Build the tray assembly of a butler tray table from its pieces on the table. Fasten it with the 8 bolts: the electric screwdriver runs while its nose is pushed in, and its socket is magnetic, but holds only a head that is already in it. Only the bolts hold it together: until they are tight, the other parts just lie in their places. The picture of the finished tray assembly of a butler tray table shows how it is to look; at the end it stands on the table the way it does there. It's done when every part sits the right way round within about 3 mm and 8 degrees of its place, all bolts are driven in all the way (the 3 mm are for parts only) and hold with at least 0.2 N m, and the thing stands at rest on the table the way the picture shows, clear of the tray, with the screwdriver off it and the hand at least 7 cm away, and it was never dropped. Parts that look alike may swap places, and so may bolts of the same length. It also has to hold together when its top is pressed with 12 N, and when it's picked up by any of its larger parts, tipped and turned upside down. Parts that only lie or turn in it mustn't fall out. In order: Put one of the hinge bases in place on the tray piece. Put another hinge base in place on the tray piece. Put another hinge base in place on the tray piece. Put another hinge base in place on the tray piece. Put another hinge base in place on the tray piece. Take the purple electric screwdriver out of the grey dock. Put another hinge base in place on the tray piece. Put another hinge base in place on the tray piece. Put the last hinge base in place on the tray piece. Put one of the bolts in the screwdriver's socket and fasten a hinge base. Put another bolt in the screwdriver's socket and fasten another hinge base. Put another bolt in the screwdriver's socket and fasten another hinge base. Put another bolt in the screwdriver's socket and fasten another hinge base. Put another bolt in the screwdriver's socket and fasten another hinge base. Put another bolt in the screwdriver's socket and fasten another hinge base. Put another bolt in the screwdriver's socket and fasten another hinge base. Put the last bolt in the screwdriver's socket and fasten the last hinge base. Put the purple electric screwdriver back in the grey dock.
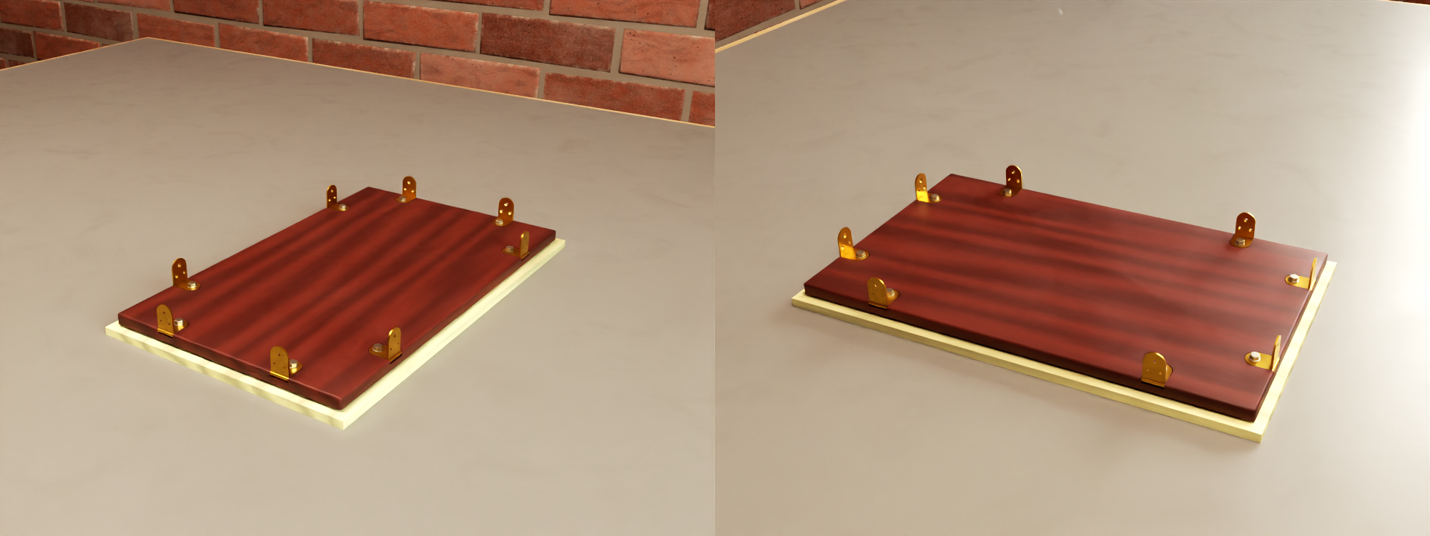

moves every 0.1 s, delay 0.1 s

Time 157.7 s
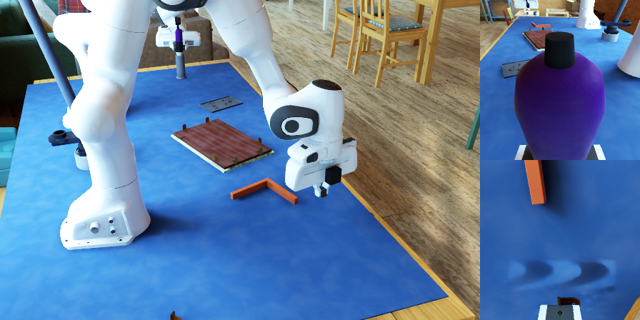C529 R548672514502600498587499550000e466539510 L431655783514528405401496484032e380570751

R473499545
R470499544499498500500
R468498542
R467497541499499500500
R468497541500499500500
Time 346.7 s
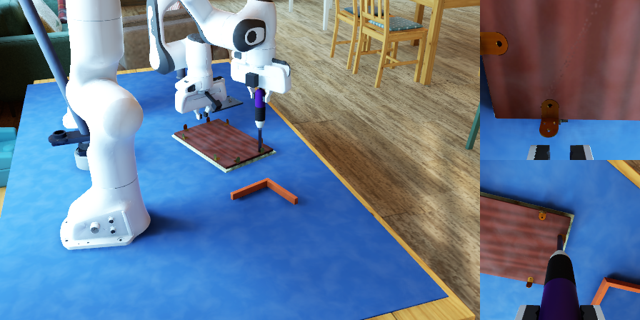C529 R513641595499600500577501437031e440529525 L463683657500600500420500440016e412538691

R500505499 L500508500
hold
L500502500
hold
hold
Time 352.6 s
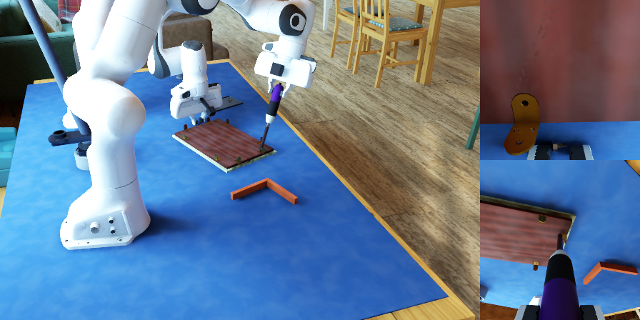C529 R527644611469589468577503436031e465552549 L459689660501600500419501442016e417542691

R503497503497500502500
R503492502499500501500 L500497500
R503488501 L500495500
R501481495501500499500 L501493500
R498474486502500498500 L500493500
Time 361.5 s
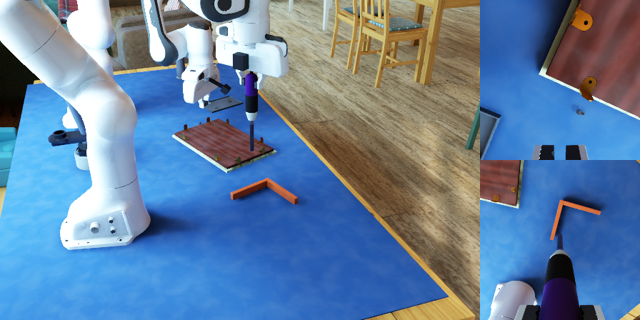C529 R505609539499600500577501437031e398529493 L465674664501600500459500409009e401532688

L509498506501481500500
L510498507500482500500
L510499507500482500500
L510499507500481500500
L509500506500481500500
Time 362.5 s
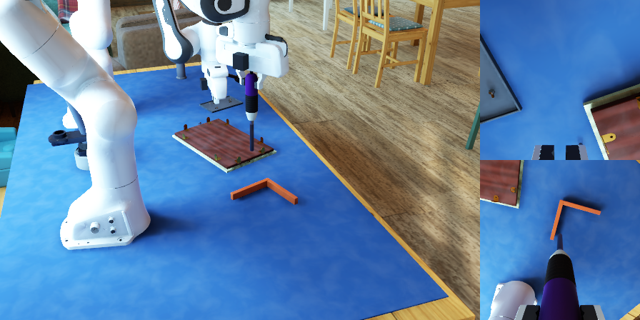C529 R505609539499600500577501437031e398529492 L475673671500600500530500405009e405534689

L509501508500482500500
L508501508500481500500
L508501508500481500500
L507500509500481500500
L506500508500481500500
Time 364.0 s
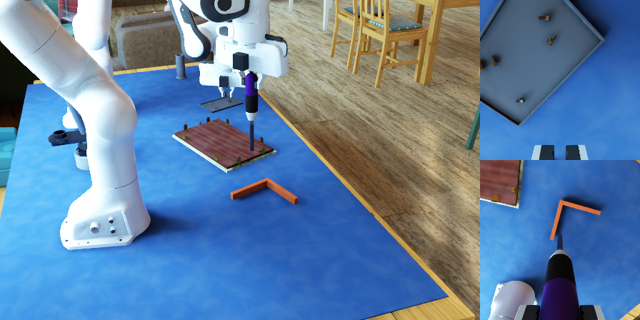C529 R505609539499600500577501437031e398529493 L485674687500600500599500483009e410537690

L501501511500481500500
L502500511500481500500
L501500510501481500500
L500500511501482500500
L500501512500482500500
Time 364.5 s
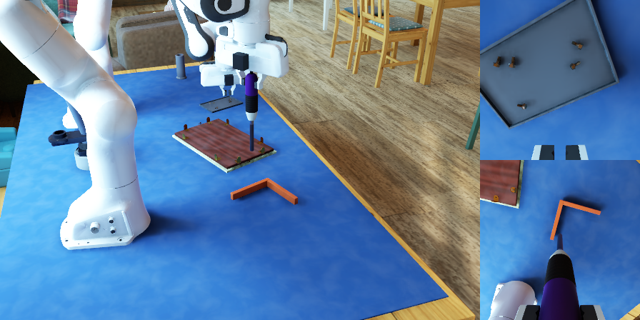C529 R505609539499600500577501437031e398529493 L486675693499600501598500519009e411537689

L500501512500481500500
L499502511500481500500
L498501511500481500500e502500492
L497501512500481500500e503500487
L498500511501481500500e503500487
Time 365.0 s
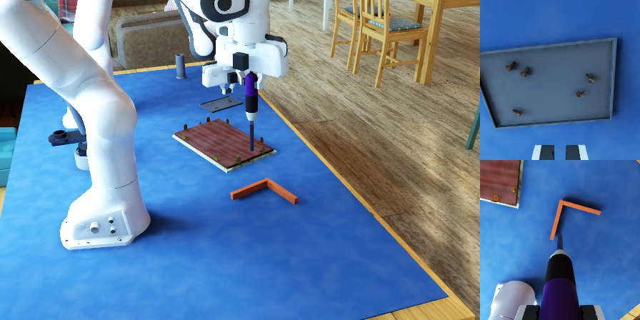C529 R505609539499600500577501437031e398529492 L485675699499600500585501553009e411538688

L499501512501481500500e504501490
L499503512500482500500e505503488
L498504512500482500500
L498503511501481500500e508505478
L499503511501481500500e509506473
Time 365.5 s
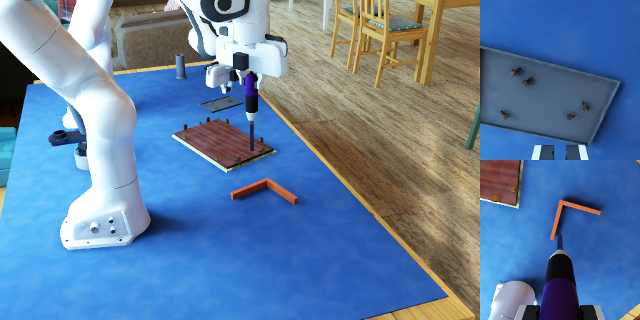C529 R505609539499600500577501437031e398529493 L484677706500600499560501580009e414539682

L499504510501481500500e510508473
R500500500 L499508513501482500500e512511477
L500511512501484500500e514514479
R500499499 L499513510501488501500e515515483
L500514505501493501500e513514487
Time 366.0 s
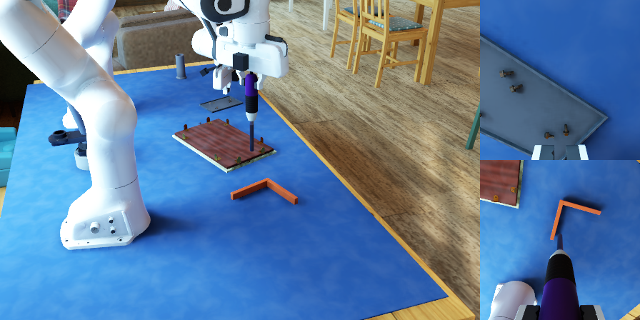C529 R505609539499600500577501437031e398529493 L484680711500600499533501594009e419544670

L500512502e511512491
L500509500e507509493
L500505501e504506494
hold
hold
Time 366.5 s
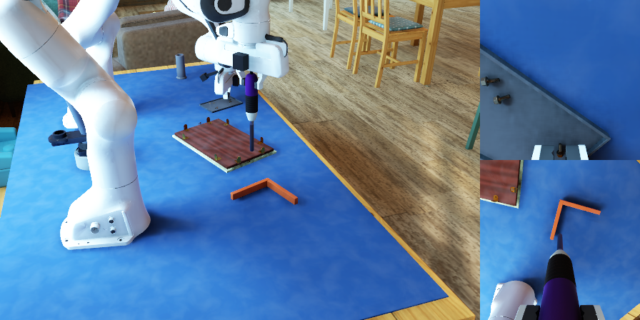C529 R505609538499600500577501437031e398529492 L484685713499600500527500596009e424549665

L500501499
hold
L500500500
hold
hold
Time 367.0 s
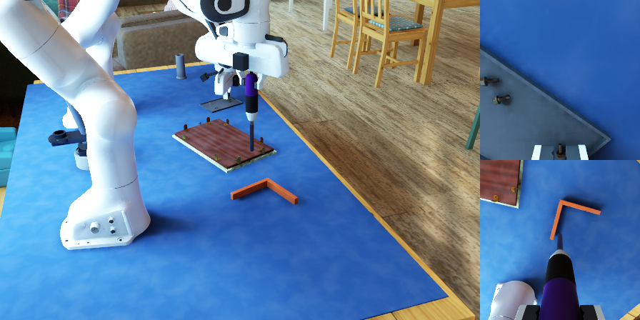C529 R505609538499600500577501437031e398529492 L484686713499600500527500596009e425549665

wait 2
L500501500
L500503501e502503498
L500505501
L500506500
L501505499
L501504500
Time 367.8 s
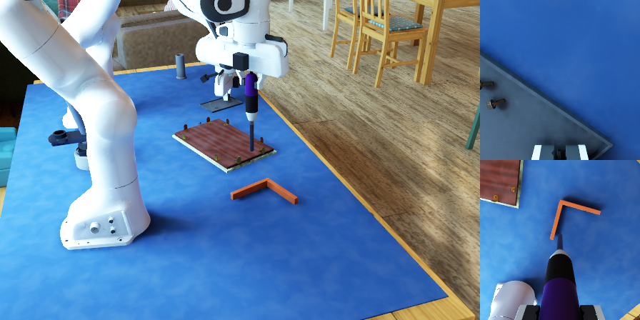C529 R505609538499600500577501437031e398529492 L484687713499600500527500596009e426551665

L500503501
hold
hold
hold
L500500500500500500491
hold
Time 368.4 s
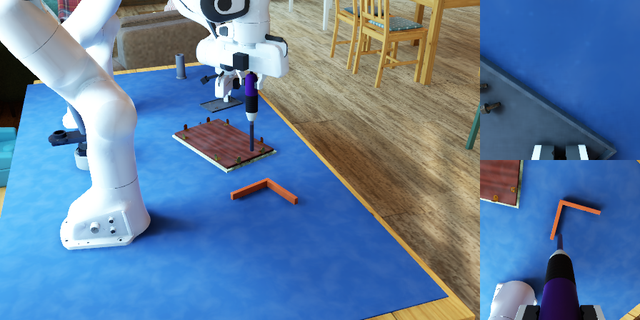C529 R505609538499600500577501437031e398529492 L484689713499600500527500596009e427552665

hold
hold
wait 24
R500498500
R500493500 L500496500
R498488502 L499491500499500499500
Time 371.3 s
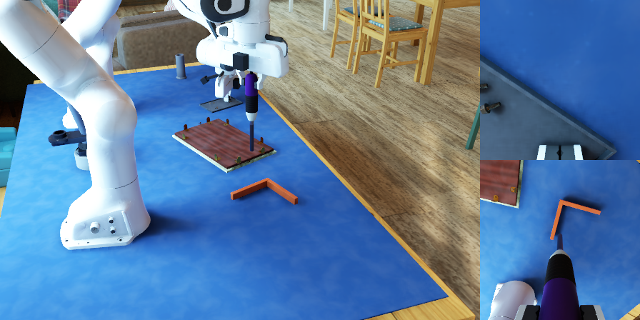C529 R505609538499600500577501437031e398529492 L484689713499600500527500596002e427552665

R492484510501500500500 L500480497498502499500
R485485520502500501500 L502472494496504499500
R477493532505500501500 L504471486492507498500
R471503540507500502500 L504475480488510498500
R467508544508500502500 L507481473487512497500
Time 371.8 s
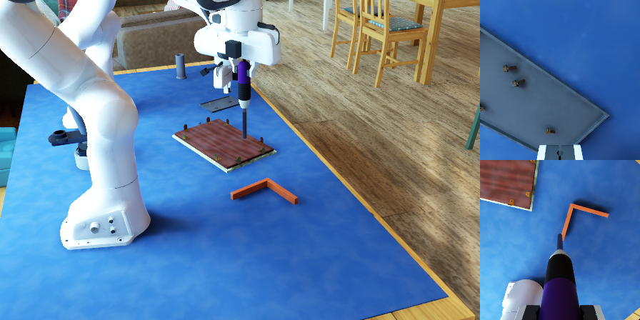C529 R499603547498600504577504437031e395530490 L484678710501600493533506594002e419544667

R466510546508500503500 L508487470486512496500
R468509547508500503500 L506492468486511495500
R471509548508499503500 L503494469486511494500
R474512550508499502500 L497496469487511493500
R477514551508500502500 L490496471487511493500
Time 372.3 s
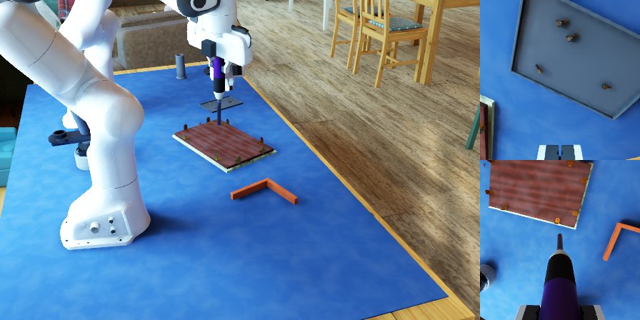C529 R484608569495599516577514437031e395531488 L487672696504596471552523583002e413538673

R482514551509500503500 L483496474487510492500
R487513551509500503500 L477496477487510492500
R492512553508500503500 L473496479487510492500
R495511554508500502500 L472496482487510492500
R499510555509500502500 L473496484487509492500
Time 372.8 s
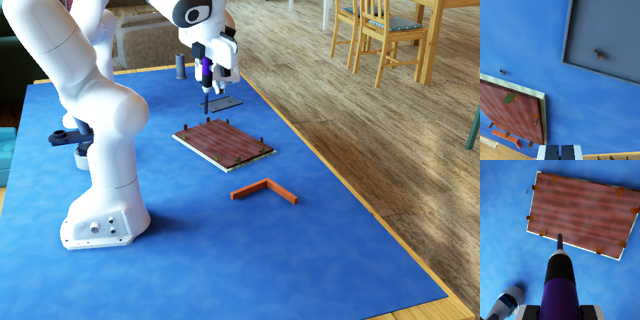C529 R474615596490595529576526441031e408526498 L479669682510585448571531564002e406534677

R501510555509500502500 L474497485488508492500
R502509553508500502500 L477497483490507493500
R502508551508501502500 L481497481493505495500
R501507544507501501500 L490498482496503497500
R499507537505500501500 L498501485
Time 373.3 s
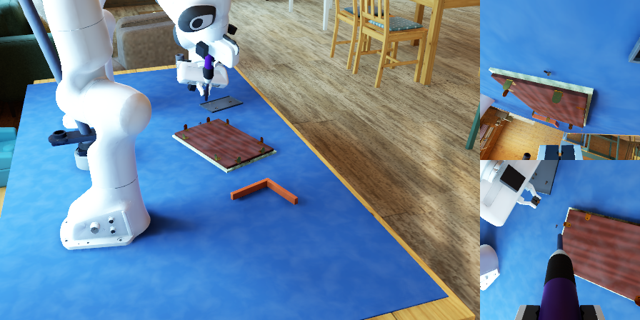C529 R474620625486590542575537445031e424525518 L465667672512571431584530546002e401531680

R499504527 L501501490
R498502518 L501500495
R498500510
R499500505
hold
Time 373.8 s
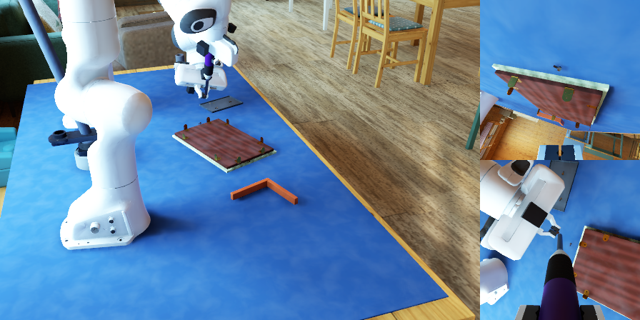C529 R473623641485587547574541447031e429527527 L464667667512569429585530543002e400531679

hold
L500500501
R500499500501500500500
hold
hold
hold
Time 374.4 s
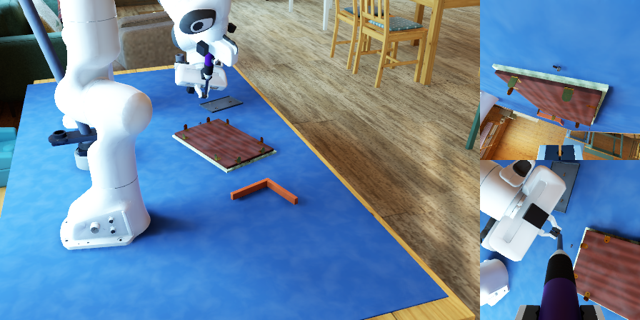C529 R473623642485587548574542448031e429527527 L464667667512569429585530543002e400531679

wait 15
L501498499
L502496498
L503495497
L502496497
L501498498
L500499499
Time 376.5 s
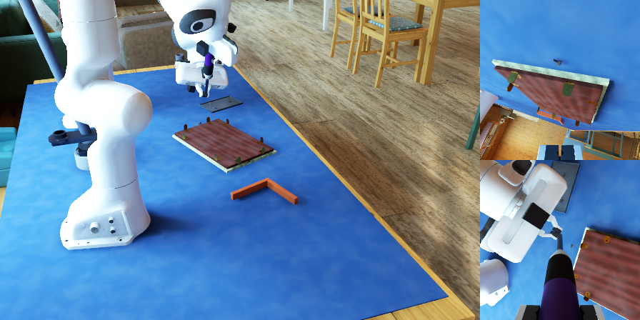C529 R473623642485587548574542448031e429527527 L465665666512569429585530543002e399531679

L499499499500501499500
L499499499500501498500
L499499499501502496500
L500498500502504493500
R501500500500501500500 L501499500503507489500
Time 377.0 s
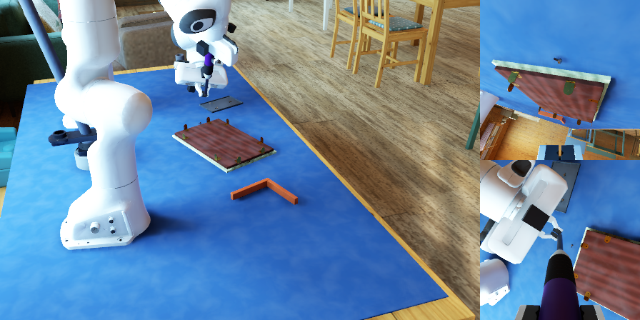C529 R473623642485587548574542448031e429527527 L465665665513569429587527542002e398530679

L502499501504508487500
R500501500 L503499501504508487500
L503498500504508487500
L502497500503506491500
L501496499
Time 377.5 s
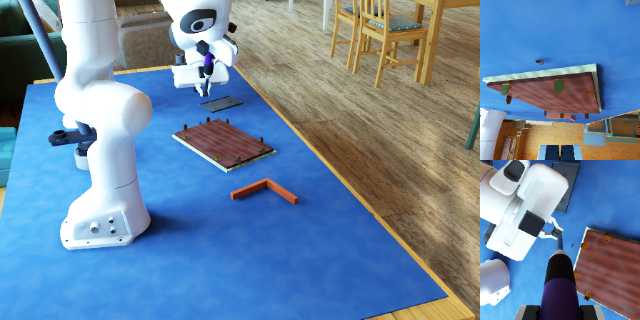C529 R473622642485586548574542447031e429527527 L466665666519570432595503530001e397530679

L501496498
L501496497
L501496498
hold
L501499499
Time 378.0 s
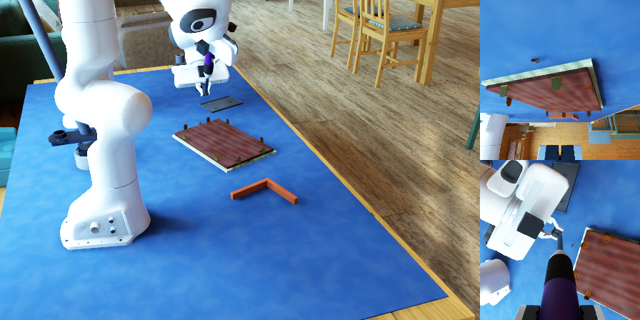C529 R473622641485586548574542447031e429527527 L466664665520571432596500528002e396529679

L501501500
L500502501
L500502502
hold
hold
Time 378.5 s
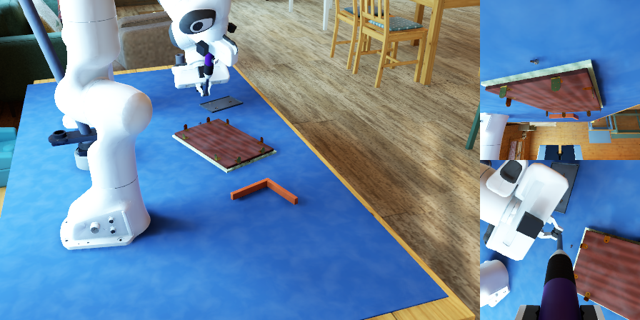C529 R473623642485587548574542447031e429527527 L466664666520570432596500528002e397530679

hold
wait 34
L500501500500500500514
L500501500500500500508
hold
hold
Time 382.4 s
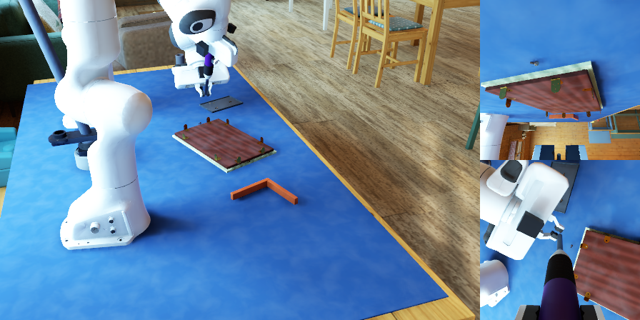C529 R473623642485587548574542447031e429527527 L466665666520570432596500528015e397530679

hold
hold
hold
hold
R500498499 L500499501
R501494497 L499498505
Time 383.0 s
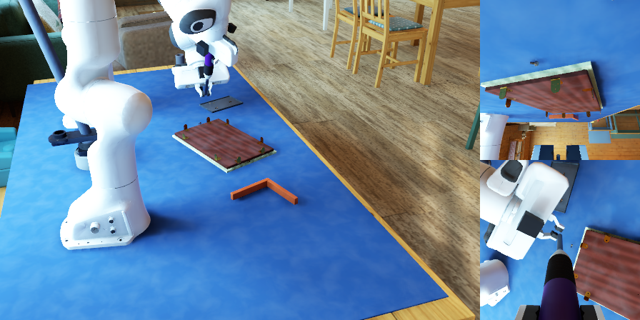C529 R473623642485587548574542447031e429527527 L466665666520570432596500528010e397530679

R502489492500500500500 L498494512
R504487483498500499500 L498488521502502498500
R505488472495500498500 L501481527506505496500
R506496460491500497500 L508476529510508495500
R507503451487500497500 L513473527512511494500
